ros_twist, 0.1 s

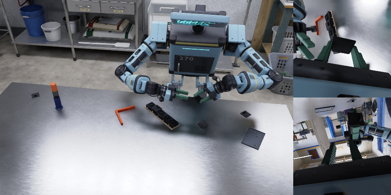R 483 -42 182, 0 99 -16, -100 0 0, 34. L 434 35 131, -1 -77 -64, -6 64 -77, 50. Base. Camera 1748 -100 1133, -78 -11 -61, -14 99 0

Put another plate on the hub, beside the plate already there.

right_twist: {linear: {x: 0.000, y: 0.000, z: 0.000}, angular: {x: 0.00, y: 0.00, z: 0.00}}
right_gripper: {position: 0.034}
left_twist: {linear: {x: 0.043, y: -0.026, z: 0.026}, angular: {x: -0.49, y: 1.13, z: 0.81}}
left_gripper: {position: 0.040}
cmd_vel: {linear: {x: 0.000, y: 0.000}, angular: {z: 0.00}}
